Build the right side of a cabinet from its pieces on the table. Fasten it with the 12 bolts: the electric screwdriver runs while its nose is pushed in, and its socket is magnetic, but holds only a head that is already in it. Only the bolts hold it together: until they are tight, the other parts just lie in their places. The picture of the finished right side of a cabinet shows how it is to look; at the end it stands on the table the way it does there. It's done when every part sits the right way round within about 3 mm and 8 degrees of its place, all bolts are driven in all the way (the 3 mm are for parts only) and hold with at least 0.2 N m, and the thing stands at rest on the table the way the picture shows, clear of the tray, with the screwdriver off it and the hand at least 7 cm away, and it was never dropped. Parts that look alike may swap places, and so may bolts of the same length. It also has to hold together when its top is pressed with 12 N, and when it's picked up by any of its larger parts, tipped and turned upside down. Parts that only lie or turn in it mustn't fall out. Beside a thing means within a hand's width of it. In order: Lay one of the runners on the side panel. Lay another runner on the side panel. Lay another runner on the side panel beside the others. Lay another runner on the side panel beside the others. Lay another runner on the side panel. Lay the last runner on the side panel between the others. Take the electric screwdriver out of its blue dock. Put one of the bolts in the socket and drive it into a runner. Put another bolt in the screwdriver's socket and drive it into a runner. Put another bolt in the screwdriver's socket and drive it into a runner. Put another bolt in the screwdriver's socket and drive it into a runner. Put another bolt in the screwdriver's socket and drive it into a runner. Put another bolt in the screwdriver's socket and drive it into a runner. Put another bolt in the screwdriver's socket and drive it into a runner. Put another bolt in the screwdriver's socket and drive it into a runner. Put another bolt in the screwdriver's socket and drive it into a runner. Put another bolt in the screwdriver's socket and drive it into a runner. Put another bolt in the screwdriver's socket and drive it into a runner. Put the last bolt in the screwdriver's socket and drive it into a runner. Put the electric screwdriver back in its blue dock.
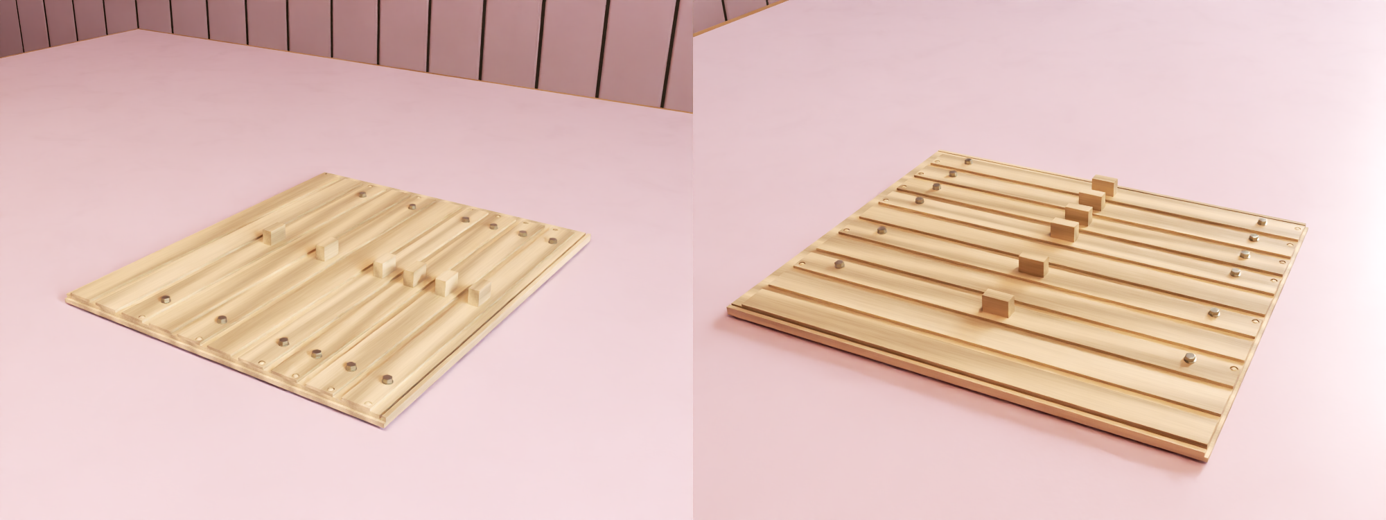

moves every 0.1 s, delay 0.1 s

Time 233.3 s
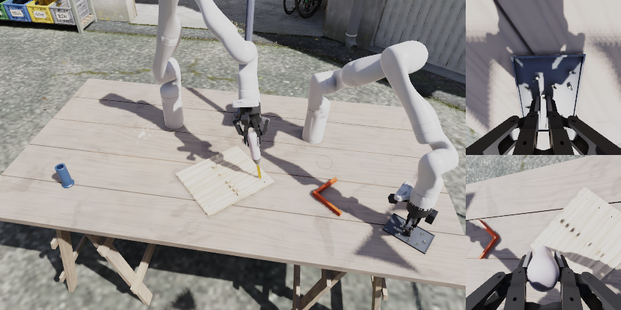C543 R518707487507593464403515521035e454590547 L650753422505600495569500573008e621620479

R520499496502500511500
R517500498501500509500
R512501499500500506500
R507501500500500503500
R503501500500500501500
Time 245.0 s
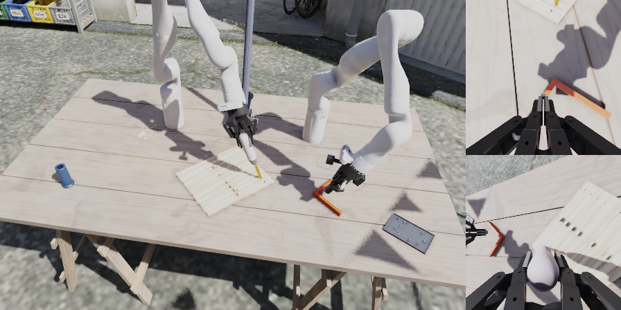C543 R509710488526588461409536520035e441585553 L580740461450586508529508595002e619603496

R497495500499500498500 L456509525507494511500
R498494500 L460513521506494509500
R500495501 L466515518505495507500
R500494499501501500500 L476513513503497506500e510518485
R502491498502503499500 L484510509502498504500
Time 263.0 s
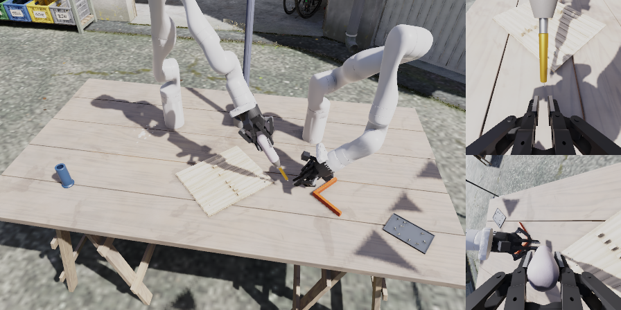C543 R527703478545579458413550502035e442588545 L559745473433574511516500599014e625612489

R500497501500501502500 L507497496499500498500
R501496502501501504500 L515494494499500496500
R503495503502502507500 L522492490499501494500
R503496504502503511500e519501506 L526493488499501493500
R506497506502503514500e528503508 L529493486499500492500
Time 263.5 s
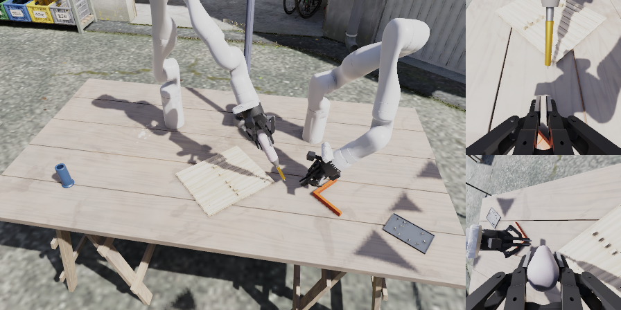C543 R527701479535585459409540505035e445588546 L567742469439579510517500599008e622606493

R508497507503503515500e533506506 L529495486499500492500
R508498507503503515500e535509503 L528496487499501492500
R510499507503503515500e538511502 L526497488499501492500
R509500507502503516500e542515502 L526498487498500492500
R509500506502504516500e545518503 L527499488499500492500
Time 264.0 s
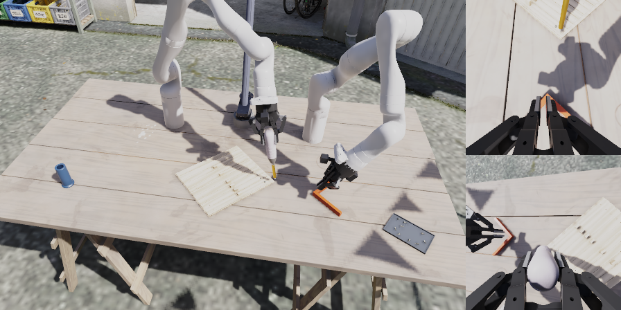C543 R532701482507593464401512512035e464593547 L582740463451587508517500599008e617602496

R510500507502504517500e548522504 L529500487499500492500
R510500506503504517500e551527504 L529500487499500491500
R510501507502503517500e553532505 L533501485498501490500
R509503506502503518500e553537506 L539501480498501489500
R508506506502503516500 L546503477498500487500
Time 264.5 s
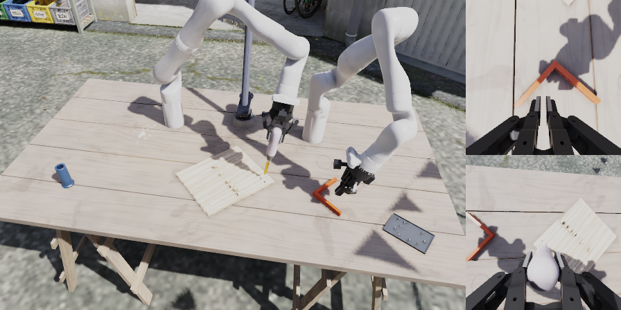C543 R537701486476592469404481518035e490608549 L600740454466594505517501598008e614602496

R506506504501503511500e534531501 L547505476498500486500
R503505502500501507500 L549506476498500486500
R501503501 L550505477498501486500
R499502500 L551505477498501486500e491509486
L549506477498500486500
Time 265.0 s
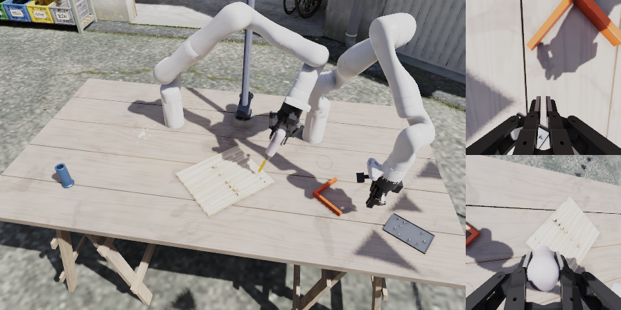C543 R538704487465589471407469520035e499617549 L626742442489599502518500598008e611605490

L547506477498500486500
L547507478498500486500
R500499500 L545507479497501486500
L540508482498501488500
R500499500500501501500 L531508485498500491500
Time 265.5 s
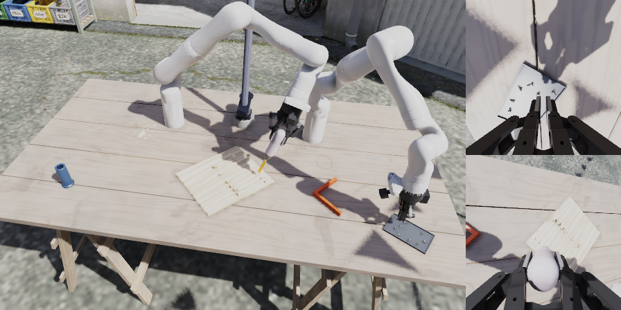C543 R538704487465589471407470520035e499616549 L650746431512599498519500598008e609612482

L522508490499500493500
L513507495499500495500
L506505497
hold
hold
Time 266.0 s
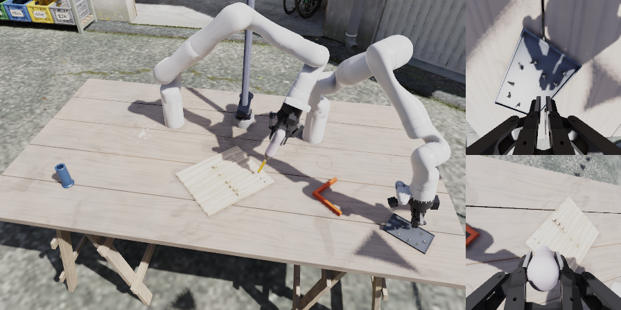C543 R538704487464589471407469521035e500617549 L656749428519598497519499598008e609616478

hold
hold
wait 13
R500500501 L499501500
R499503502 L497501501
R498505504 L494502501500499500500
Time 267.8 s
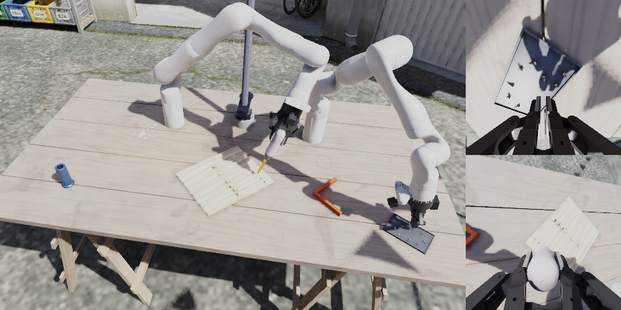C543 R538705487464589471407469521035e500617549 L656749428520598497519500598008e609616478

R498505504 L489502502500498500500
R498504503 L487504503500497500500
R499502501 L489505503e489501496
R499502500 L494506502
R500501499 L497506500
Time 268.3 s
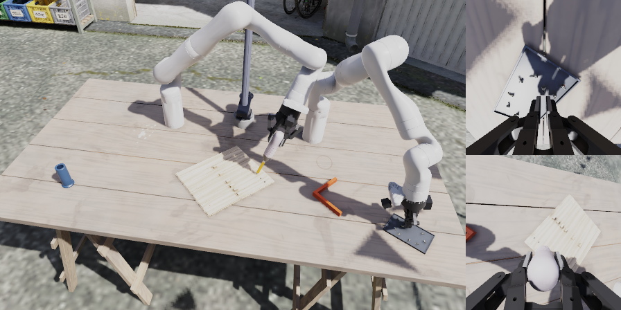C543 R537707488464589471407469521035e500616550 L651751429520598497515500599008e604616477

R500502499 L499506500
R501501499 L499504500
R501501500 L500502500
R500500500500500499500
R498500501499499498500
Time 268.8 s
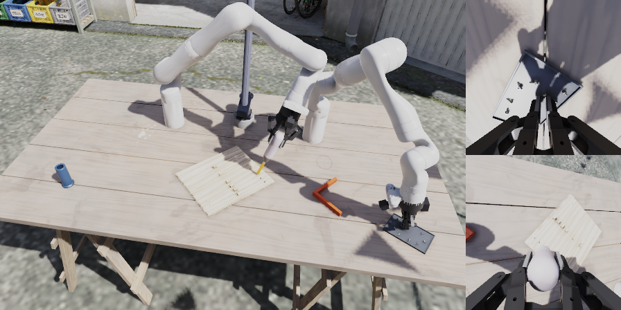C543 R537709488464589472407469521035e500617549 L651753429520598497515500599008e604617476

R495497501499499495500
R491497502498500492500
R486497503498501490500
R482497504498500488500
R479497504498500486500
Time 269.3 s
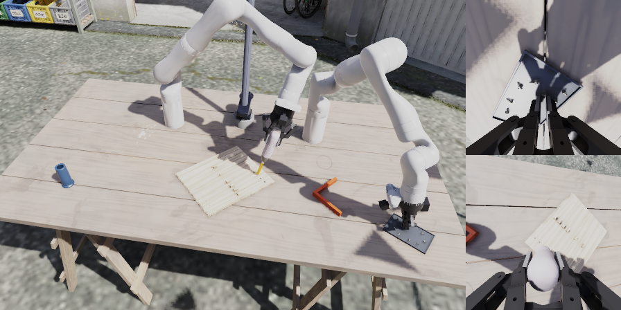C543 R532708489474591469404480521035e488604553 L651753429520598497515500599008e604617476

R479496504498500487500
R482498504499500490500
R487500503499500493500
R492500502499501496500
R496501501500501498500
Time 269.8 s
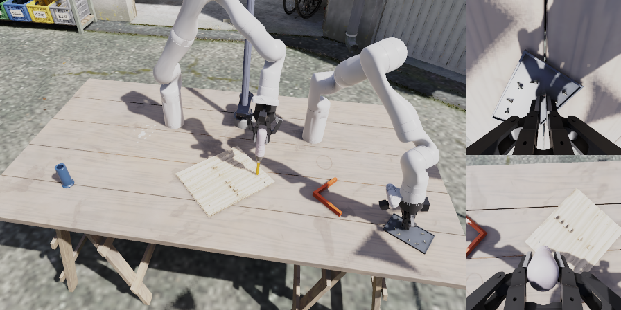C543 R523707491492594466402499521035e472594558 L651753429520598497515500599008e604617476

hold
hold
hold
hold
hold
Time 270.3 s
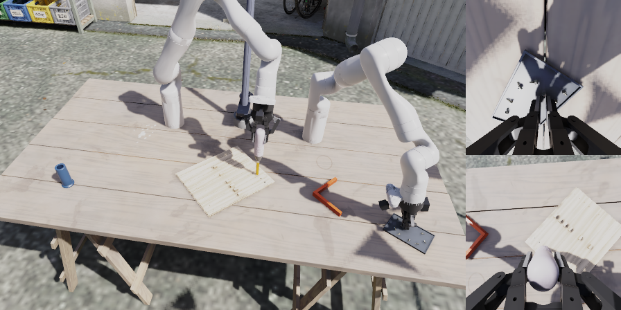C543 R522707491493594466402500522035e472593558 L651753429520598497515500599008e604617476

hold
hold
R500501500
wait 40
L500501500500500500495
R500503500
R500505500
R499506500
R499506500
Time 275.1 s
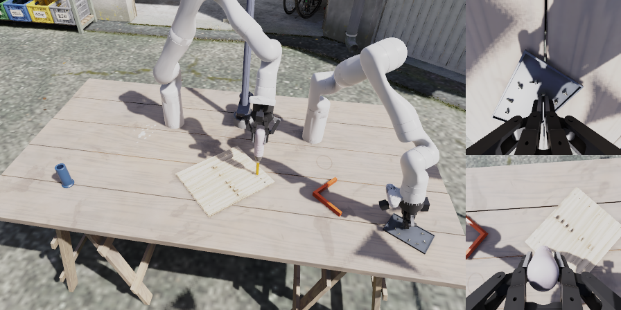C543 R523708491493594466402500522035e472594558 L651753429520598497516500599002e604617476

hold
R500505500
L500500501
L500498500
L500492500
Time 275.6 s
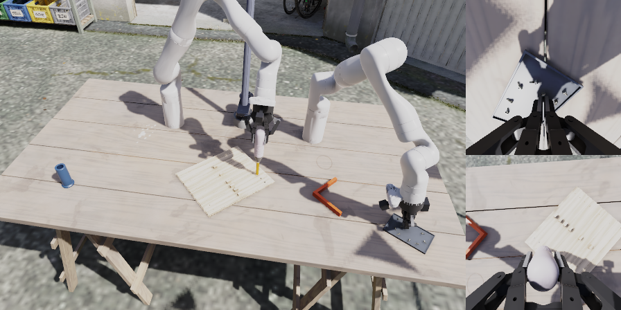C543 R522708491493594466402500522035e472594557 L650753429519598497515500599002e604617476

R500505500 L500486499
L500484499
R500506500 L499487501
L499490500
L500494499
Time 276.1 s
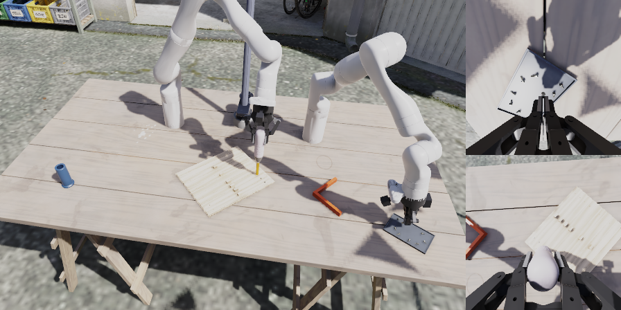C543 R523708491493594466402500522035e472594557 L650746429520598497515500599002e603613480

R500506500 L500499500
hold
hold
hold
hold
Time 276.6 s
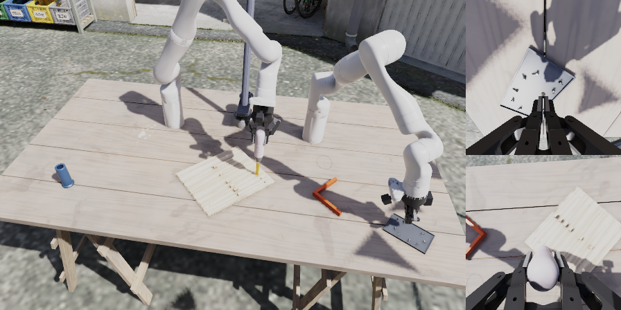C543 R523708491492594466402500522035e472594557 L650745429520598497515500599002e603613480

hold
hold
hold
hold
hold
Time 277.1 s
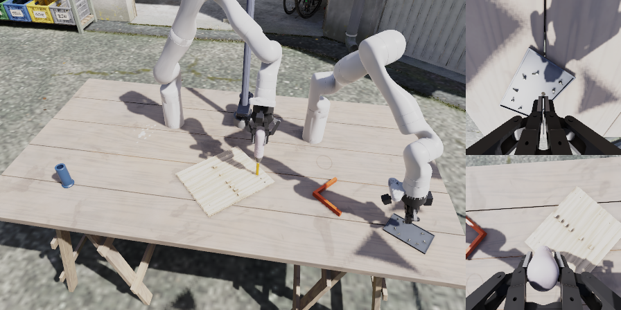C543 R523709491492594466402500522035e473594557 L650745429520598497515500599002e603613480

hold
hold
hold
hold
hold
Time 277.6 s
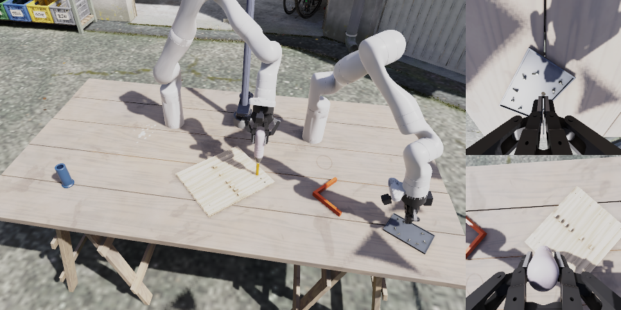C543 R523709491493594466402500522035e473594557 L650745429520598497515500599002e603613480

hold
hold
hold
hold
hold
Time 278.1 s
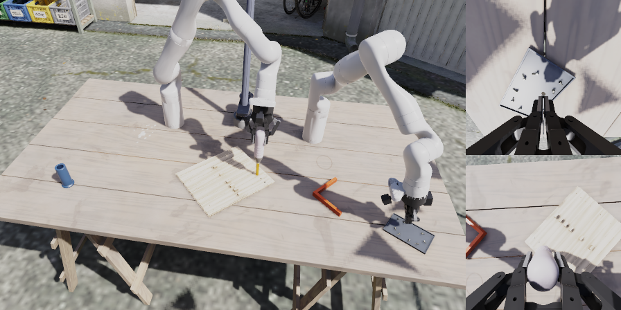C543 R523709491493594466402500521035e472594557 L650745429520598497515500599002e603613480

hold
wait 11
R500502500 L499500500
R500500500 L497500501500500501500
R501498500 L492499504501500502500
R503499499500500502500 L485498508501500504500
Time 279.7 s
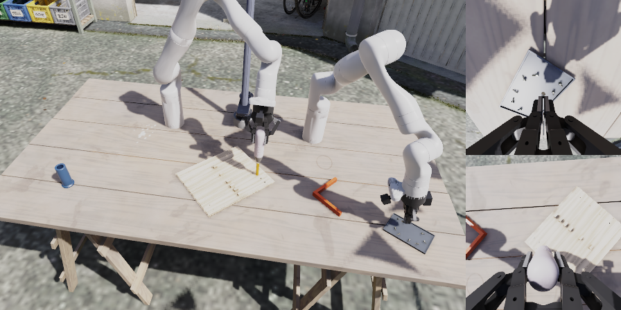C543 R523708491493594466402500522035e472594557 L649745430518598498515499599002e603612480

R506499499501500504500 L476498512501500506500
R509500499501500505500 L467497517501500508500
R511500499500499507500 L459495520502500510500e500486515
R514501498501499508500 L455493522502500512500
R514501497501500509500 L452493522502500513500
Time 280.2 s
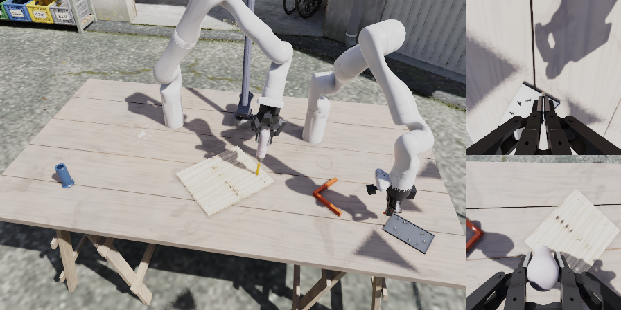C543 R528708490482593468403489521035e482600554 L630743439503600500516499599002e604606487

R515501497501500509500 L451493522502500513500e502488516
R515501498500500509500 L450494522502500513500
R514501497501500508500 L451495522502500513500
R513501497501500507500 L452497523502500513500
R512501497500499507500 L452497523502500513500
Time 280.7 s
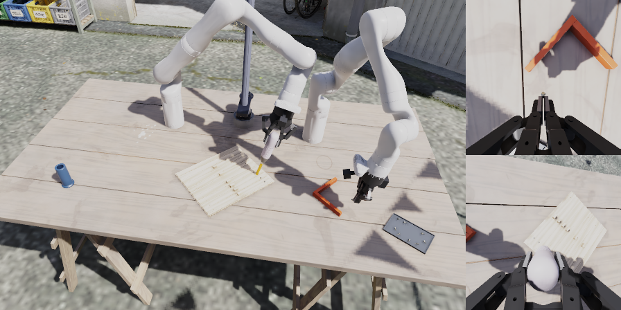C543 R535709489467590471406473521035e496613550 L605740450481598503516500599002e605600495

R512501498500499507500 L451498523502500513500
R510501498500500506500 L452498523502500513500e505498505
R507500498500500504500 L452500524502500513500
R504500499500500503500 L452501524502500513500
R503497499500500502500 L454505524502500513500
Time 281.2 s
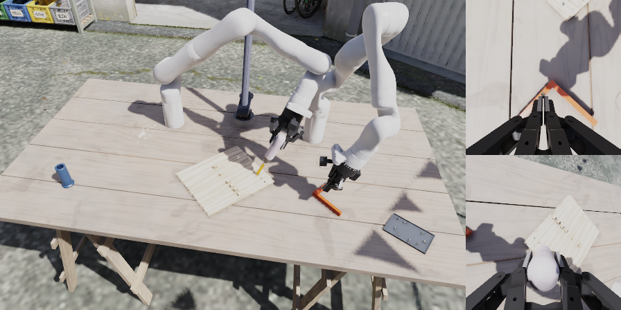C543 R539710488459587471409464521035e504622548 L579740463460591507516500599002e608599498

R502494499500500502500 L456510523502500512500
R502493500 L460514520501500511500
R501495500 L465515518501500509500
R500494500 L473513513501500507500e512515484
R499491500499502498500 L481508508501500505500
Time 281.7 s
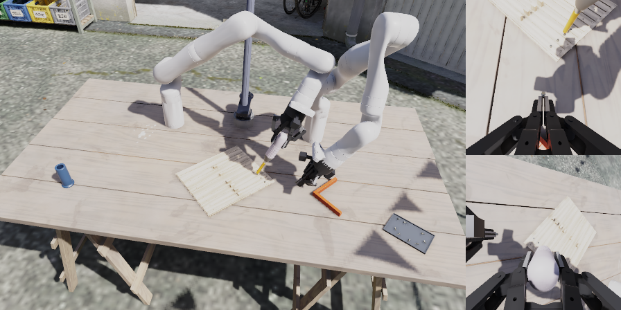C543 R540708488458586472410462521035e505624547 L559746473445583510517500599002e615606491

R498488499498506495500 L489504504
R496488497497510492500e489485503 L495501502500500501500
R494491495497515488500 L498499500
R492493494496520484500
R491495493496524481500 L500500499
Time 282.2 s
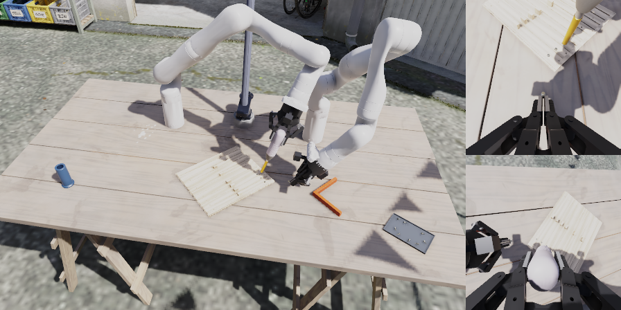C543 R538704486468591475411481542035e497615548 L556746474443581510516500599002e616607490

R489498492497526480500
R490498493498527480500
R489497493499528480500
R489497493500528481500e473480502
R489498492502528481500
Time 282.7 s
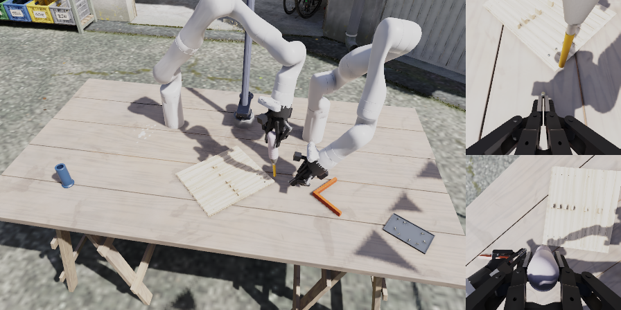C543 R531703482492598481442511581035e482602548 L556747474443581510517500599002e616607489

R490499493503527482500
R490498493504526483500
R492498494505523485500
R493498495505518489500
R495498497503512493500
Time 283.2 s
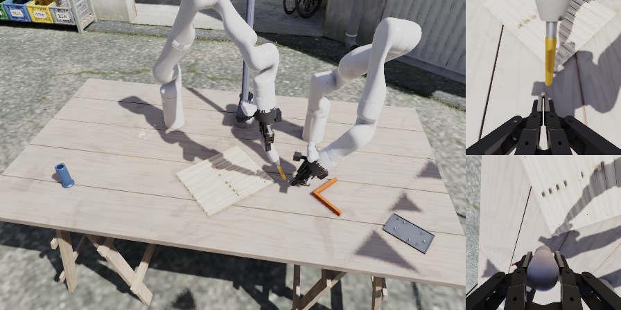C543 R526704479513598488486514598035e471597547 L556747474443581510517500599002e616607489

R497498498502507495500
R499498498501503497500
hold
hold
R500499500
hold
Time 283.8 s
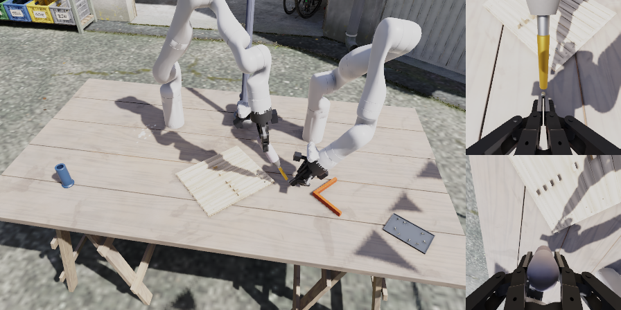C543 R526703478516598489493513599035e469596546 L556747474443581510517500599002e616607489

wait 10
L499499500
L497499501
L495498501
L495497501
L496496500
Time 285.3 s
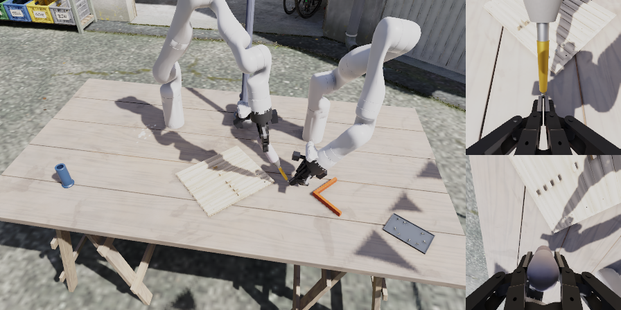C543 R526703478516598489493513599035e469596546 L554746474443581510516500599002e615607490

L498496500
L500496500
L501497500
L501497500
L500497501
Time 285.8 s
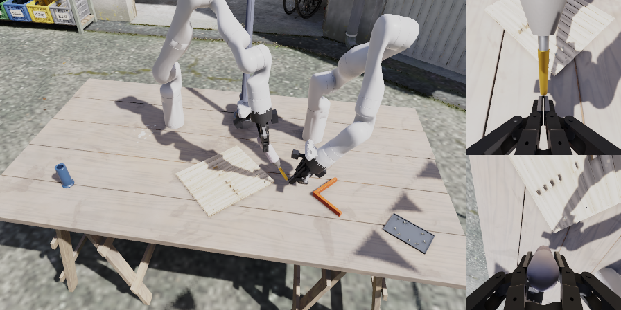C543 R526703478517598489493513599035e469596546 L554744474443581510516500599002e614605491

L499497500
R500500500500501500500 L498498501
hold
L499498501
hold
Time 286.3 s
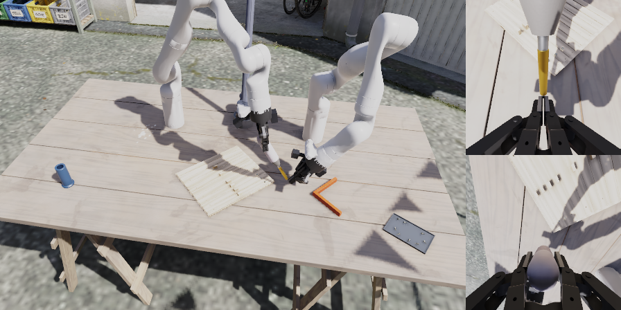C543 R526703478517598489494513599035e469596546 L554744474443582510516500599002e613605492

hold
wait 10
R500501500498498500500
R500501500496494501500 L498500500
R500501500493488502500e500497509 L498500500
R501501500489481502500
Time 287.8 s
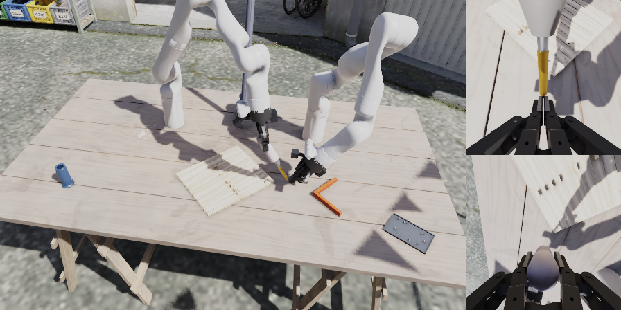C543 R525703478517598486487516598035e468595548 L554744474443582510516500599002e613605491

R501501500485475502500
R502500500483471502500
R501500499483470503500
R501499499483470502500
R500500499483470502500
